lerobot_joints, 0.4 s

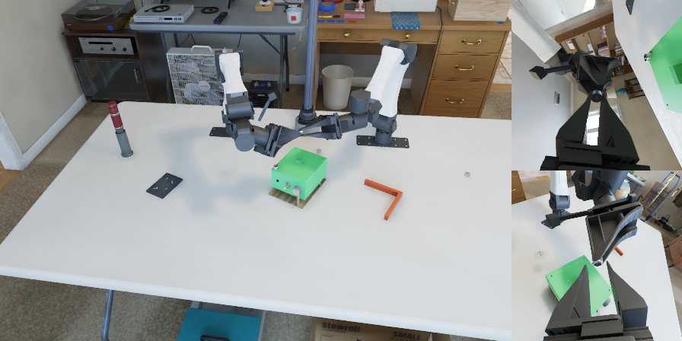R joints 19 23 83 63 26 70, 363 -12 227, -21 87 -44, 76 43 49, 32. L joints 27 -10 143 -44 59 61, 355 10 226, 52 -85 2, 43 24 -87, 17. Camera 1448 96 979, -75 -17 -64, -18 98 -5
{"right_j1.pos": 19.4, "right_j2.pos": 22.6, "right_j3.pos": 83.0, "right_j4.pos": 62.7, "right_j5.pos": 26.4, "right_j6.pos": 69.9, "right_grip.pos": 43, "left_j1.pos": 27.5, "left_j2.pos": -10.0, "left_j3.pos": 142.7, "left_j4.pos": -44.0, "left_j5.pos": 58.7, "left_j6.pos": 60.9, "left_grip.pos": 23}

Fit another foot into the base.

{"right_j1.pos": 20.3, "right_j2.pos": 21.7, "right_j3.pos": 84.2, "right_j4.pos": 60.1, "right_j5.pos": 26.5, "right_j6.pos": 72.5, "right_grip.pos": 23, "left_j1.pos": 27.5, "left_j2.pos": -10.0, "left_j3.pos": 142.7, "left_j4.pos": -44.0, "left_j5.pos": 58.7, "left_j6.pos": 60.9, "left_grip.pos": 20}
